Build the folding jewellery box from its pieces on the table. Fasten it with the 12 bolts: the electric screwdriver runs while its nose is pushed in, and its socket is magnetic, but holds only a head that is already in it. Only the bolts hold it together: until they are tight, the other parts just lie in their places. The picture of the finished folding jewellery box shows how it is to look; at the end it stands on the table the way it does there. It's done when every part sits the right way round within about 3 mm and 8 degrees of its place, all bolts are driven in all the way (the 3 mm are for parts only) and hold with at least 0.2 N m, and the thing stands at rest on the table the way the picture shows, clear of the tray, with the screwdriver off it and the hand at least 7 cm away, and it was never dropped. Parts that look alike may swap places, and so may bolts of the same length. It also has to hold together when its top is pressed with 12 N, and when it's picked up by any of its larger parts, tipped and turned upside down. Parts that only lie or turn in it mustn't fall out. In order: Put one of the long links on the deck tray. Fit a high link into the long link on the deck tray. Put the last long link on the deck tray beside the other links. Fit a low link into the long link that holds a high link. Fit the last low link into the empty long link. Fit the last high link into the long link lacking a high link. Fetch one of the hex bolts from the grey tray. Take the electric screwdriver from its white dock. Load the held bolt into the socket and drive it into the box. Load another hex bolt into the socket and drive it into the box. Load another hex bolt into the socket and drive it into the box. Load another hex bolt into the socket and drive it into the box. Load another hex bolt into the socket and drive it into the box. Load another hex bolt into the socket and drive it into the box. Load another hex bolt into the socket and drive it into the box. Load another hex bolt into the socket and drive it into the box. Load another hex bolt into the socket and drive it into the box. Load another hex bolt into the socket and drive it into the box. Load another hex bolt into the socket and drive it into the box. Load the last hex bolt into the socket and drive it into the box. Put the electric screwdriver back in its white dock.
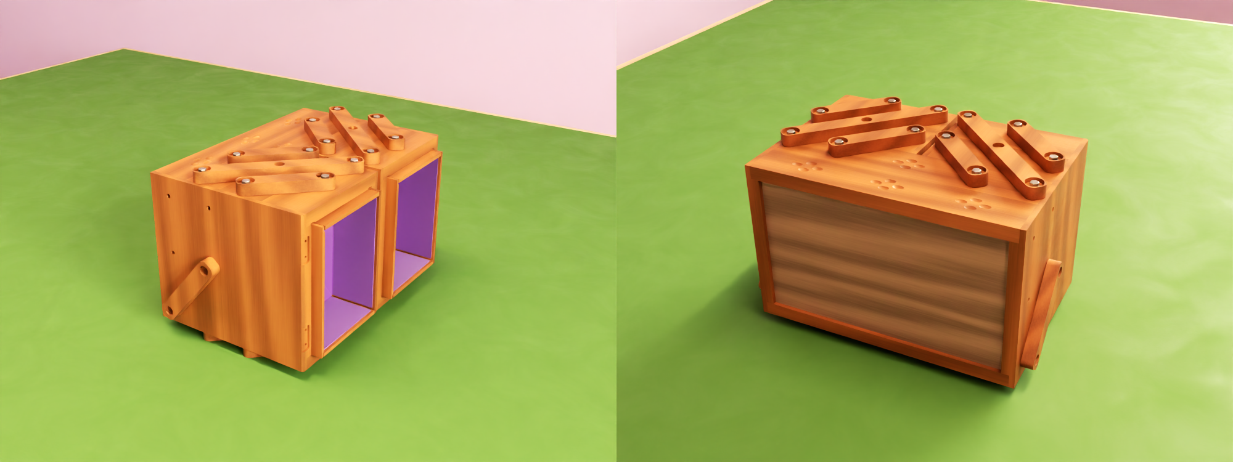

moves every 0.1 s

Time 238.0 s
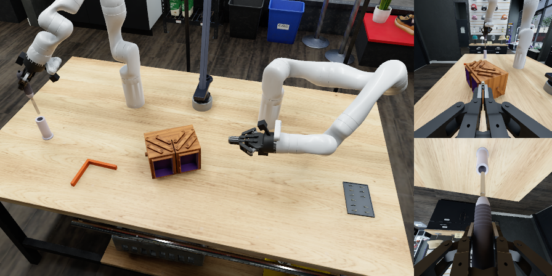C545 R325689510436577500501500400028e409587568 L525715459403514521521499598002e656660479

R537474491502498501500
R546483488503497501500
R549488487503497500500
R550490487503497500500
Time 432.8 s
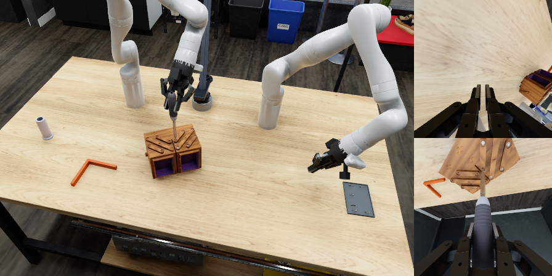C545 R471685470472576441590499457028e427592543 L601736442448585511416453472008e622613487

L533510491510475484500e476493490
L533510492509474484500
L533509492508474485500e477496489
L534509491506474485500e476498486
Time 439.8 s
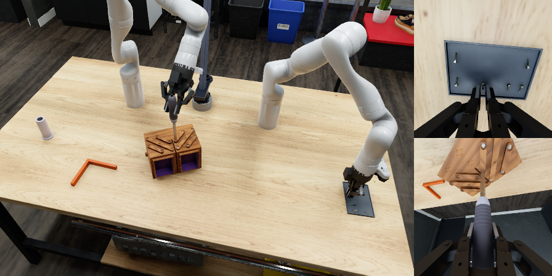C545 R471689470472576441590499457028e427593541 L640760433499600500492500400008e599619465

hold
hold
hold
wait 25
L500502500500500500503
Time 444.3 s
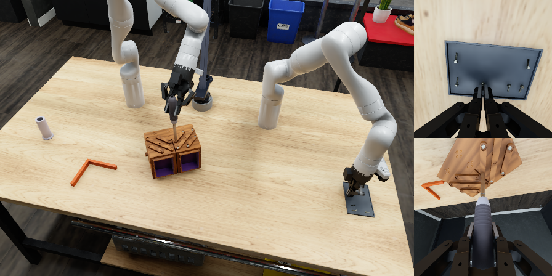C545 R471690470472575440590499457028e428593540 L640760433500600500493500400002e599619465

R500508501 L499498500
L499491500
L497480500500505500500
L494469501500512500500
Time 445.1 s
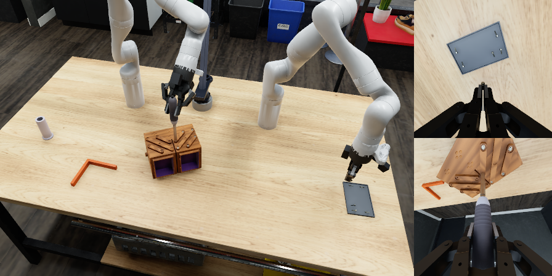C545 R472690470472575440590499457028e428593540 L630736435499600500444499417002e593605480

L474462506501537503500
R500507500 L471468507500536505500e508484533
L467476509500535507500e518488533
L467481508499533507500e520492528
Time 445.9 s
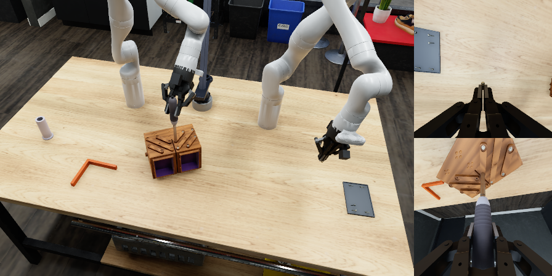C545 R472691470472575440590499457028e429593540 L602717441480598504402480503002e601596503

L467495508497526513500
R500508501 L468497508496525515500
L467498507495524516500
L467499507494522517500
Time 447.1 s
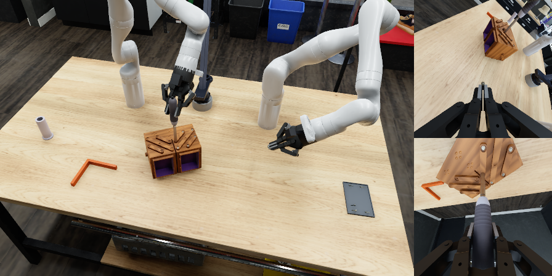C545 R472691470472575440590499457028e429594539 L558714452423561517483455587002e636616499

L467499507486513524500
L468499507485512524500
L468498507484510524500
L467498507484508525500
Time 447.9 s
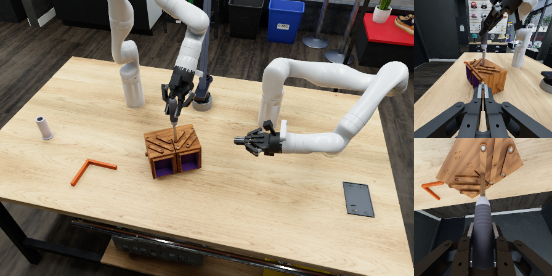C545 R472691470472575440590499457028e429594539 L528714459404515522522499597002e661665484

L479503505
L490502502500499500500
L497501501
hold
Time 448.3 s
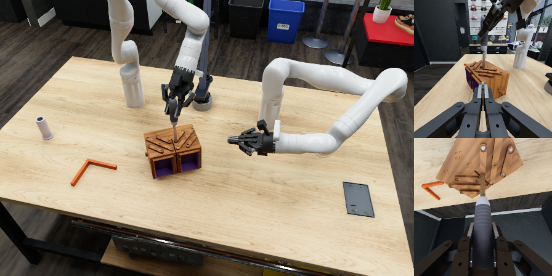C545 R472691470472575440590499457028e429594539 L524714459403514521522500598002e660669481

hold
hold
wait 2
R500502501
R500496501
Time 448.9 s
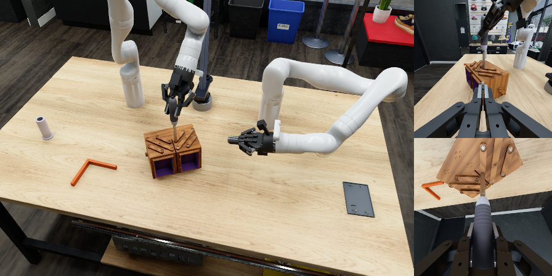C545 R472691470472575440590499457028e429594539 L524715459403514521521499598002e660669482

R501484501
R505471500
R519466496
R533476492
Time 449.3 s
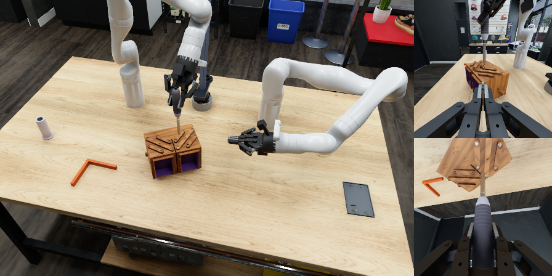C545 R477680469473576441590499457028e427593542 L524715459403514521521499598002e661669482

R542484490
R544485489
R544488488
R545487488499500501500
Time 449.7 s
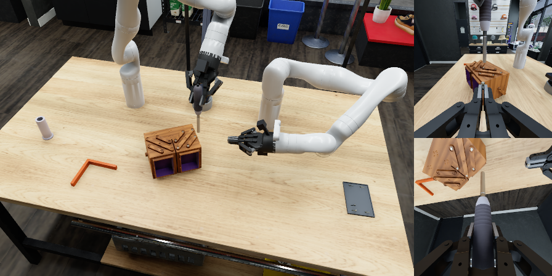C545 R496674465472576441590499456028e441599532 L524715459403514521522499598002e660669481

R545487488
R545486489
R542490489
R539494491
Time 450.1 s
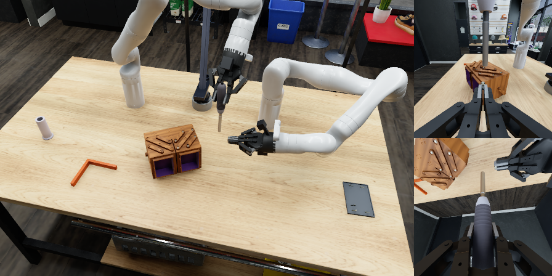C545 R515669461471576442590500456028e459610527 L524715459403514521522499598002e660669481

R528498492
R518499495
R508500497
R503500500
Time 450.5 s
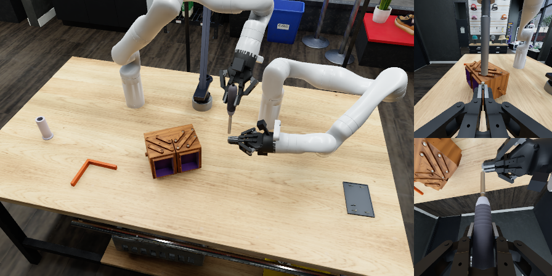C545 R522669459471575441590500456028e469616526 L524715459403514521521499598002e660669481

hold
hold
hold
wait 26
L500500500500500499500
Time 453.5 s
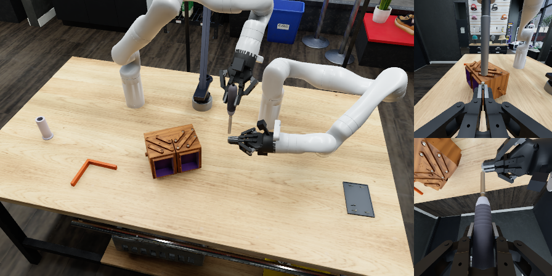C545 R522669459472575441590500456028e469616526 L524715459403514521521499598002e660669482

L500500500499500496500
L500500500498500492500
L500499501497500487500
L500498501497500486500
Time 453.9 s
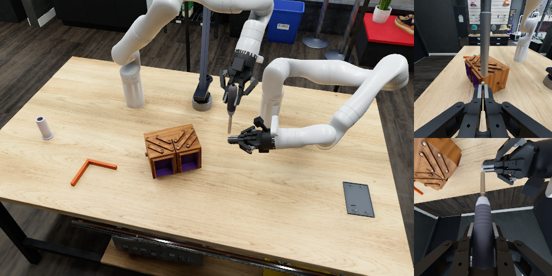C545 R522669459471575441590500456028e469616526 L524714460407529521521499598002e657657482

L500499500497500489500
L500500500498500493500
hold
hold
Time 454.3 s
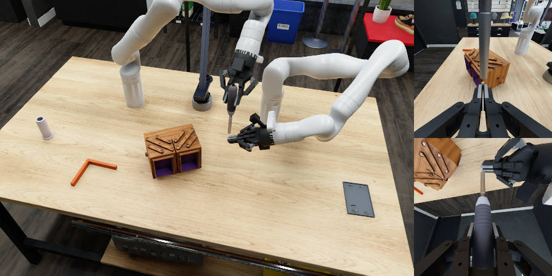C545 R522669459471575441590500456028e469616526 L524714460409537520521500598002e652645484

hold
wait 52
R500500500
R499503499
R497505499
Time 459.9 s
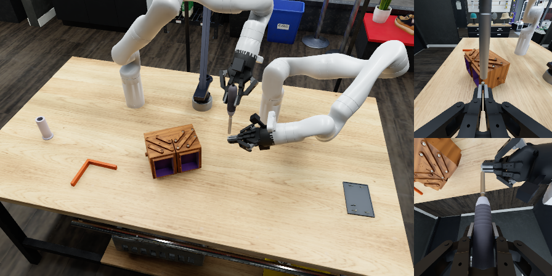C545 R522669459472575441590500456028e468616526 L524714460409537520521500598002e652645484

R498506499
R499506501
R500506501
R500504500
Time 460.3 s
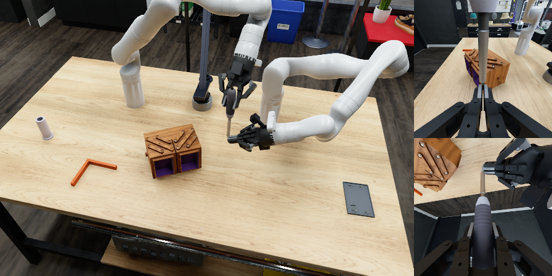C545 R521672459471575441590500456028e467616525 L524714460409537520521500598002e652645484

R500502500
R500502500
R499502499
hold
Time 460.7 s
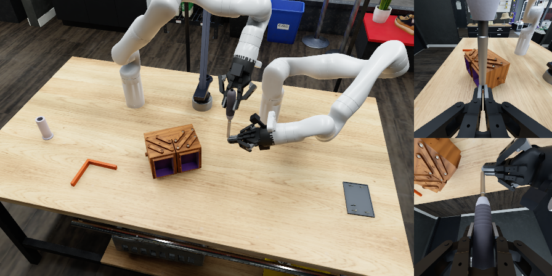C545 R521673459472575441590500456028e467616525 L524714460409537520521500598002e652645484

R502501499
R504501500
R501501502
R497501502
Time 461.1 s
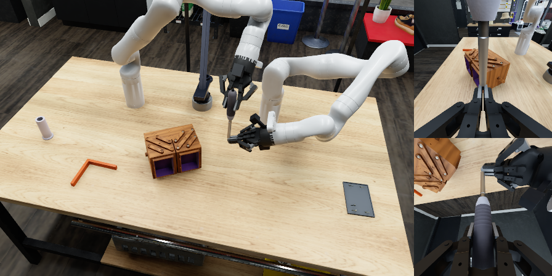C545 R522674459471575441590500456028e468616525 L524715460409537520521500598002e652645484

R498501499
R502500496
R502500499
R501500503
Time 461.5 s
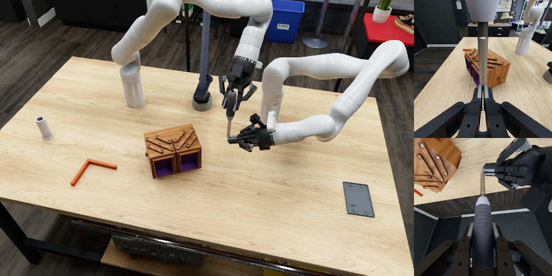C545 R521674458471576442590501456028e468617525 L524714460409537520521500598002e652645484

R499501501 L500499501
R498501497
R500501497 L500499500
R502501499
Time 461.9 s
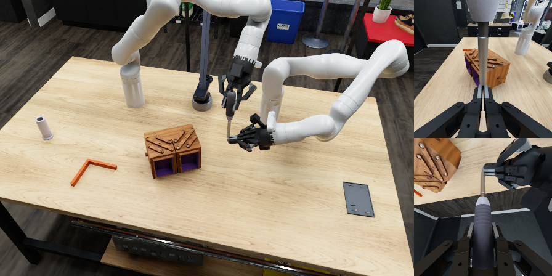C545 R521674458472576442590500456028e467616525 L524714460409537520521500598002e652645484

R501502501
R499502501
R500504500
R502507499
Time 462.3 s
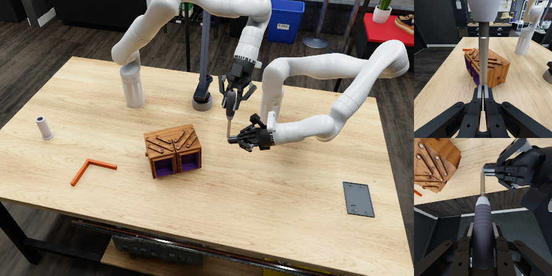C545 R521674459472576441590500456028e468616525 L524715460409538520521500598002e652645484

R503510499
R502510499
R502509499
R501507499
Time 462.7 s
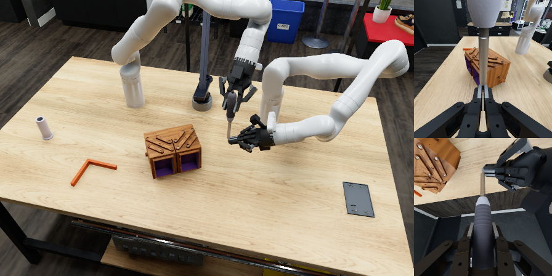C545 R522675458471575441590500456028e468616525 L525715459410538520521500598002e652645484

R501503500
R501500500
R501498500
R501500500
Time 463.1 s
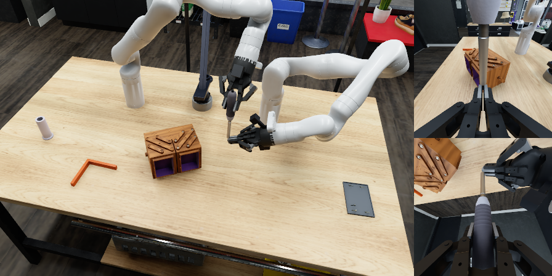C545 R521674458471576441590501456028e468616525 L524715460410538520521500598002e652645484

R501501500
hold
hold
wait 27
R501501499
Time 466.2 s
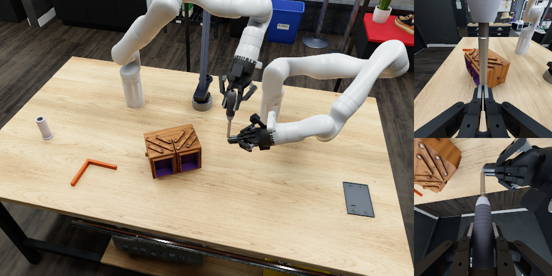C545 R521674459471576441590500456028e468616525 L524715460409538520521500598002e652645484

R501496500
R501490500
R501485500
R500483500
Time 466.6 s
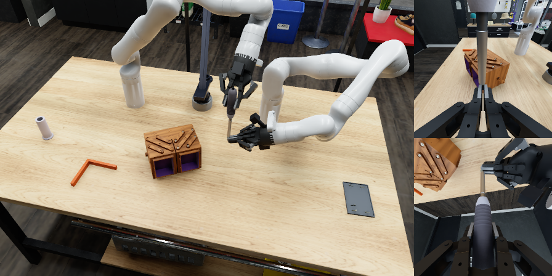C545 R522671458471575441590500456028e469616526 L524714460409537520521500598002e652645484

hold
R500497500
R500499500
hold
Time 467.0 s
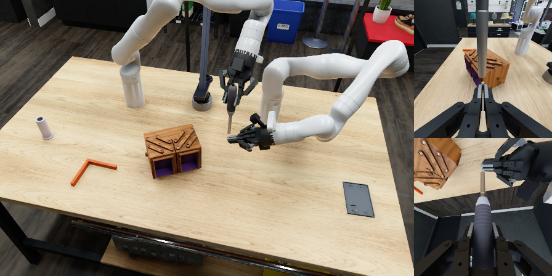C545 R522668458472575441590500456028e469616526 L524714460409537520521500598002e652645484

hold
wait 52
R499503500
R498507501
R498508501
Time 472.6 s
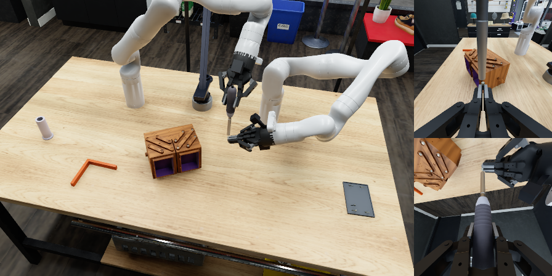C545 R521671459471575441590500456028e468616526 L524714460409537520521500598002e652645484

R499507501
R500505500
R501505500e500503495
R501503500
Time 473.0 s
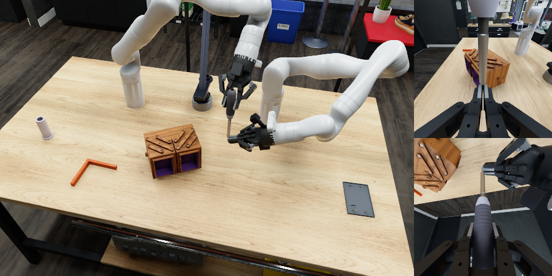C545 R521673459472575441590500456028e467616525 L524714460409537520521500598002e652645484

R500502500
R499501499
R499501498
R501501499
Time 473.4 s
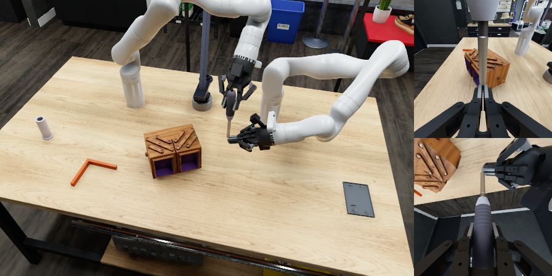C545 R521674458472576441590500456028e467616524 L524714460409537520521500598002e652645484

R502501501
R501501502
R497501501
R498500499
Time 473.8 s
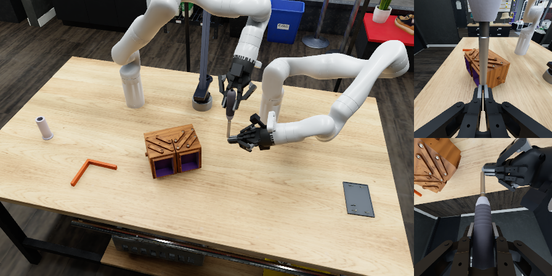C545 R521674459472575440590499457028e467616525 L524714460409537520521500598002e652645484

R501501497
R502501500
R500501504
R499501502
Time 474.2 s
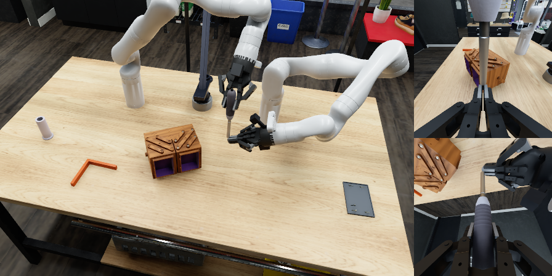C545 R521674459472575440590499457028e467616525 L524715460409537520521500598002e652645484

R499502497
R501502497
R503502501
R502502502
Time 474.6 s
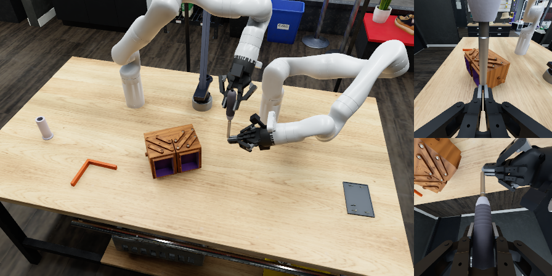C545 R521674459471575441590500456028e468616525 L524715460409538520521500598002e652645484

R499503500
R499504499
R501506498
R503509499
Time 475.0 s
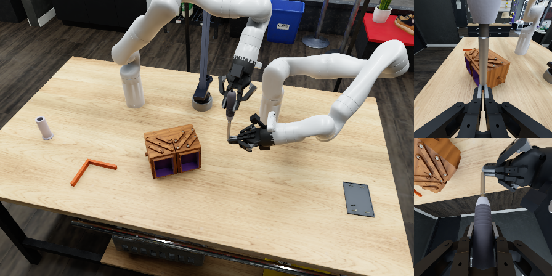C545 R521675459471575441590500456028e467616524 L524715460410538520521500598002e652645484

R503512499
R502511499
hold
R501505500
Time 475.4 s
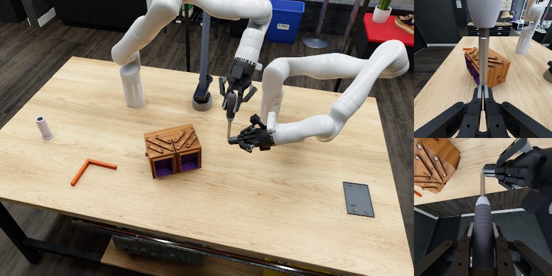C545 R522676458471575441590500456028e468617524 L525715459410538520521500598002e652645484

R501500500
R501498500
R501499500
hold
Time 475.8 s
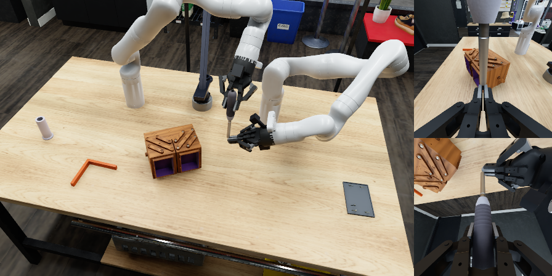C545 R521674459471575441590501456028e468617525 L524715460410538520521500598002e652645484

hold
hold
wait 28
R501499499
R501493499
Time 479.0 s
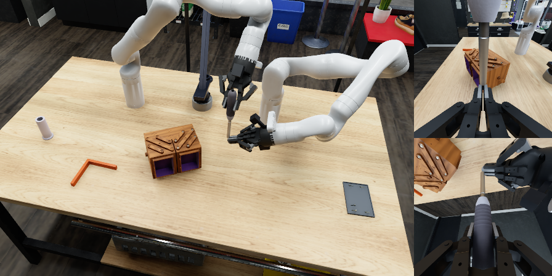C545 R521674459471575441590501456028e468617525 L524714460409537520521500598002e652645484

R501489499
R501484500
R500485500
hold
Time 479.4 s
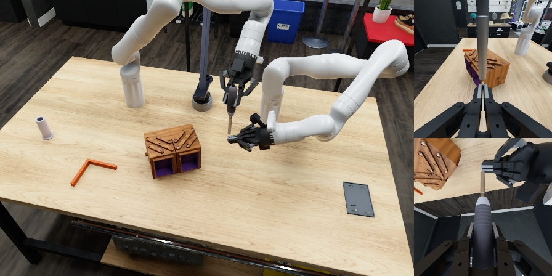C545 R522669458472576441590500456028e469616526 L524714460409537520521500598002e652645484

hold
hold
hold
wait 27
L500500500500500501500
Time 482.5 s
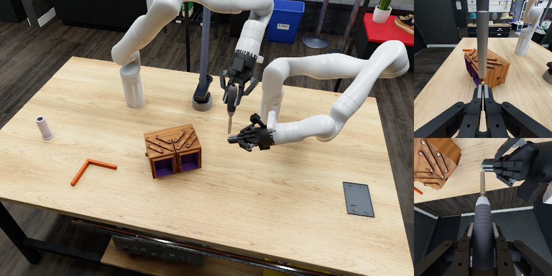C545 R522669458472575441590500456028e469616526 L524714460409537520521500598002e652645484

L500501500501500503500
L500501500502500506500
L501501500503500511500
L501501500503500514500
